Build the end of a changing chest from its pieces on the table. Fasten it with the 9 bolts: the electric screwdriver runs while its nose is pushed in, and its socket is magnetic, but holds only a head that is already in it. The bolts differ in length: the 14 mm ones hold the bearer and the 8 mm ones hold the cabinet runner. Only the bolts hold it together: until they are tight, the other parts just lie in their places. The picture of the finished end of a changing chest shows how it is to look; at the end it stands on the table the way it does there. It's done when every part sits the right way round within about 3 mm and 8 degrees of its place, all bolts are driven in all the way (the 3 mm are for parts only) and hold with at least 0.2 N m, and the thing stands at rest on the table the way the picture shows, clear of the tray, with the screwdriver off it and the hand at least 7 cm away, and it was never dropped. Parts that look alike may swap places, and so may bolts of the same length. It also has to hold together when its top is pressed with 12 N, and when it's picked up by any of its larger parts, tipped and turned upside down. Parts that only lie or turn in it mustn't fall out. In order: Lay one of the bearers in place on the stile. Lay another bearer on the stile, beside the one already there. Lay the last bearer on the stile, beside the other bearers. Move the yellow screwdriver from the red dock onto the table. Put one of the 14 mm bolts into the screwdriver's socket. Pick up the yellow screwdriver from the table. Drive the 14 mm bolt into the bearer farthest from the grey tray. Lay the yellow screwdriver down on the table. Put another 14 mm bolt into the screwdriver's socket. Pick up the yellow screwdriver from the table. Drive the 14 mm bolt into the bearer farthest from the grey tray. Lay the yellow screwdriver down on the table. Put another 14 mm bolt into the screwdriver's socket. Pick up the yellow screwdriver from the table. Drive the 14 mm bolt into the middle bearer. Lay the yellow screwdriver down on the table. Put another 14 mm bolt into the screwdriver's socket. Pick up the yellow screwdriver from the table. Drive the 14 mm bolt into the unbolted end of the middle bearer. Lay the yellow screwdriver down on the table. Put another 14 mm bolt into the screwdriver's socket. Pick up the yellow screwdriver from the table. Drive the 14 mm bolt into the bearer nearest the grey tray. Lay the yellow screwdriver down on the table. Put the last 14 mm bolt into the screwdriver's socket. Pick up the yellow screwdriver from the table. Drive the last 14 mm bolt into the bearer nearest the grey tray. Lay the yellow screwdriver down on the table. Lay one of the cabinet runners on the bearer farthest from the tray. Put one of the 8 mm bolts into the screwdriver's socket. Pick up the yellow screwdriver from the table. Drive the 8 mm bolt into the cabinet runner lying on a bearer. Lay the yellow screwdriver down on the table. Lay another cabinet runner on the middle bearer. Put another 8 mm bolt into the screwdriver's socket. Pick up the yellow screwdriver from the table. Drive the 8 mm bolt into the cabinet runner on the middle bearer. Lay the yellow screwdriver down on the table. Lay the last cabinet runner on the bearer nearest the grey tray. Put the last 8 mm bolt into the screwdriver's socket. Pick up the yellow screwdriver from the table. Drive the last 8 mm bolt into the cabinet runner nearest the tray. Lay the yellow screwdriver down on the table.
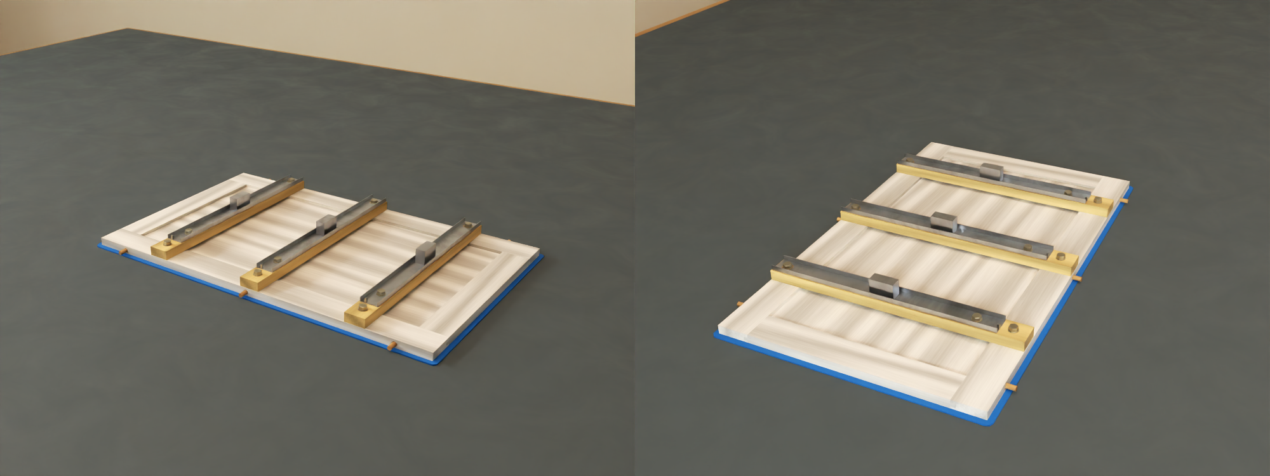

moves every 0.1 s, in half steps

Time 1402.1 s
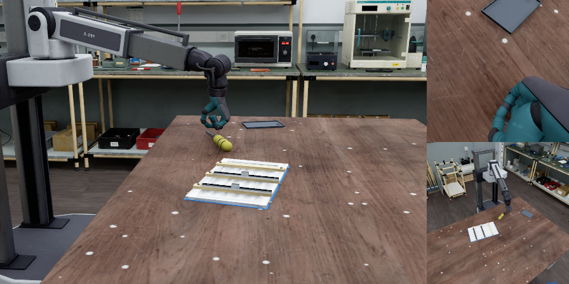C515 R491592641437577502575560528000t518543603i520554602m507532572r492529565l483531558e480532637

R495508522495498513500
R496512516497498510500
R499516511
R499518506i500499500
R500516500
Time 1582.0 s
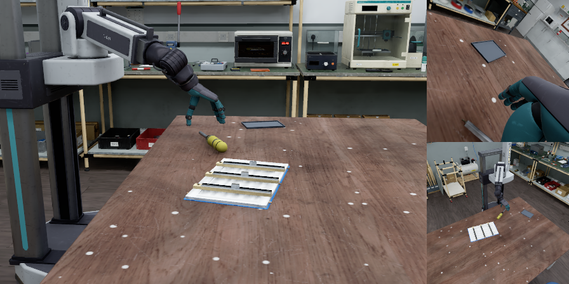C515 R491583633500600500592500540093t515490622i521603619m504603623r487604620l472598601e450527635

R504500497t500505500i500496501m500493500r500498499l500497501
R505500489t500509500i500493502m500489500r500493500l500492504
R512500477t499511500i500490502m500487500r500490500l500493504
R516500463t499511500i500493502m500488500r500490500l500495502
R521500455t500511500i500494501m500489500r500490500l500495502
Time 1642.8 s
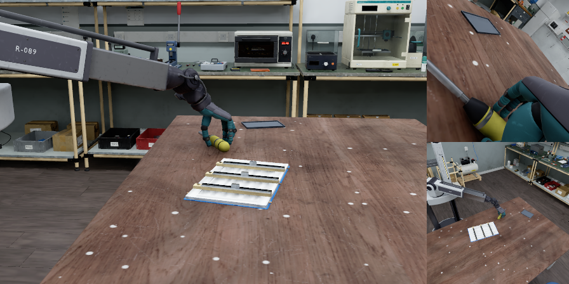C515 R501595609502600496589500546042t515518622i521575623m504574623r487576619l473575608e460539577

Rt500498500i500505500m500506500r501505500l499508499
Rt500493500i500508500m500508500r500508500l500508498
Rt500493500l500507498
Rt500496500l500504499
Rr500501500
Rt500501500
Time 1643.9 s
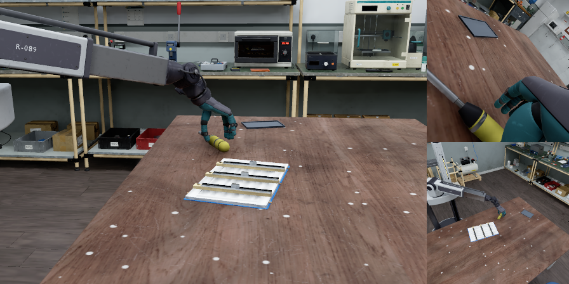C515 R501590609502600497589500546056t515512622i521583623m504583623r487584619l473585606e460535577

R504458497503506504500
R505464496503508504500
R504476497504506502500
R502486496
R502494496502502501500
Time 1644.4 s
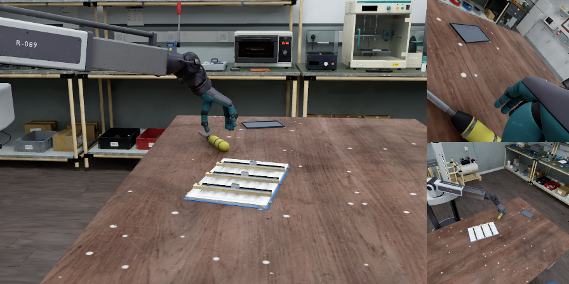C515 R501583609500600499591500542056t515512622i521583623m504583623r487584619l473585606e460528576

hold
hold
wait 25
R501494498
R503486499
R503474499
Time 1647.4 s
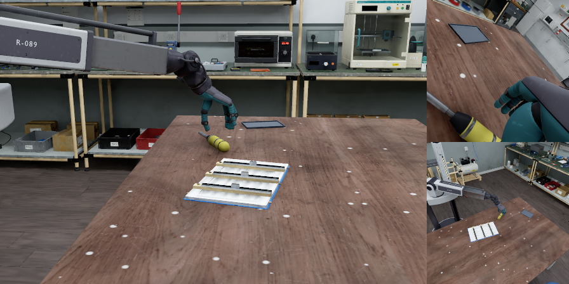C515 R501581609500600500591500541056t515512622i521583623m504583623r487584619l473585606e460527576

R501460498
R501450498
R500444500
R501444498
R499444497
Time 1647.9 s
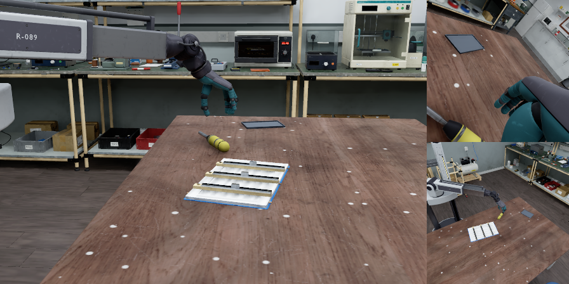C515 R501569609500600500591500541056t515512622i521583623m504583623r487584619l473585606e460516576

R505450491496500498500
R513460480491502495500
R525474464483504494500
R535486448473504491500
R541496438466506487500
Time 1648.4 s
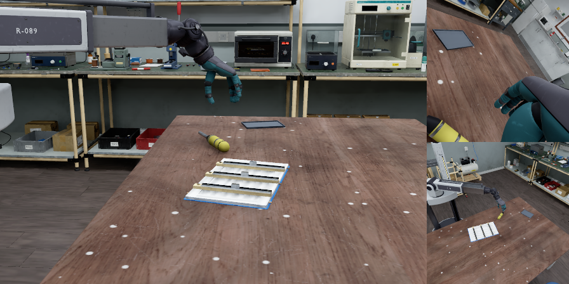C515 R506560602505599488592501539056t515512622i521583623m504583623r487584619l473585606e462508576

R542500431465506485500
R542502431464506486500
R543502432464506486500
R543502432463508485500
R544502431462508487500
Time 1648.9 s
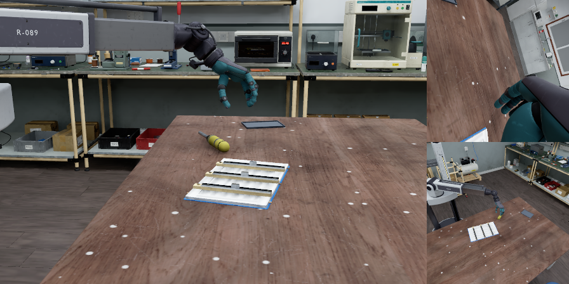C515 R516559585514590460594500534056t515512622i521583623m504583623r487584619l473585606e466512575

R544504431463506488500
R544506431463506488500
R545504429462506487500
R545504429461506489500
R544506428463508490500
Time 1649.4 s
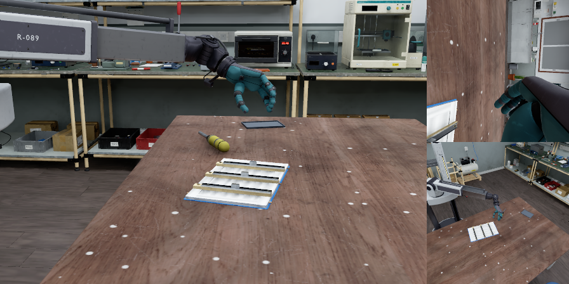C515 R529559563520567429596500527056t515512622i521583623m504583623r487584619l473585606e474520572

R543506430463508490500
R545506429463506490500
R546506427462506492500
R545506429462506492500
R544508428462506492500
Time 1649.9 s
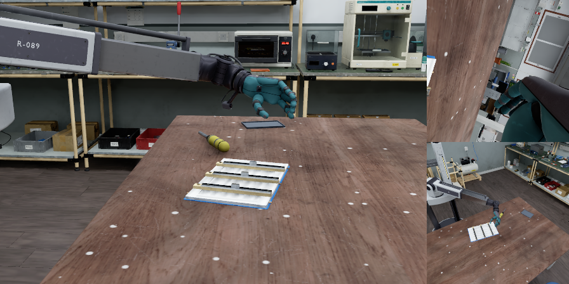C515 R541560544519538409598500521056t515512622i521583623m504583623r487584619l473585606e485532567

R544508428463506493500
R545508429462506494500
R543510434465506493500
R537516440470506493500
R527524455477504497500
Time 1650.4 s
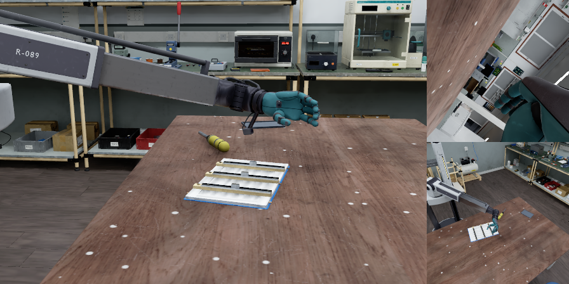C515 R552561526515506401599500515056t515512622i521583623m504583623r487584619l473585606e496548558

R515536476487502498500
R507538490494500499500
R502532496
R501518498
hold
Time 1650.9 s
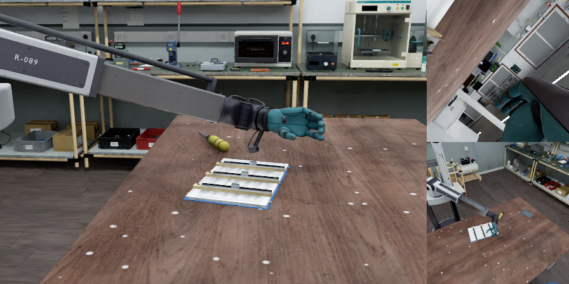C515 R554569523514499401599500514056t515512622i521583623m504583623r487584619l473585606e499558556

R501502498
hold
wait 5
R498500490
R496500482
R491498469
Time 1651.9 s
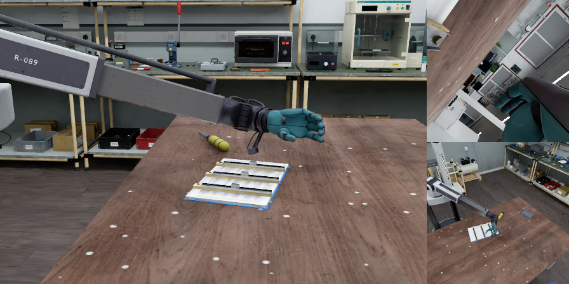C515 R553569521514499401599500514056t515512622i521583623m504583623r487584619l473585606e498558555

R488498453
R484500443
R483500442503500499500
R482500443
R483500446
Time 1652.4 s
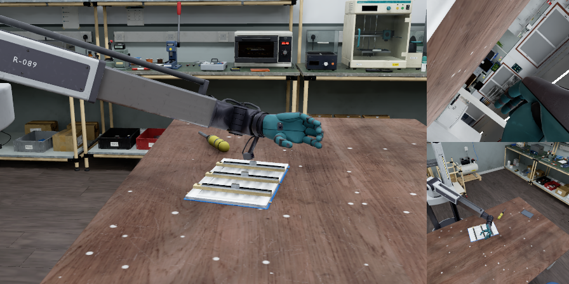C515 R549569506514501401599500514056t515512622i521583623m504583623r487584619l473585606e494557542

R486500457
R490500470
R497500485
hold
R501500498
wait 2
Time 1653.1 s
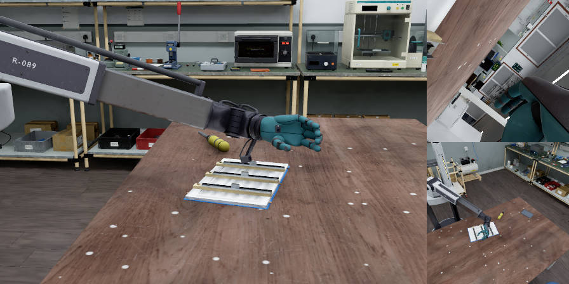C515 R547569501514500401599500514056t515512622i521583623m504583623r487584619l473585606e491557537

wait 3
R498500495
R496500487
R493498474
R487498460
R484500447
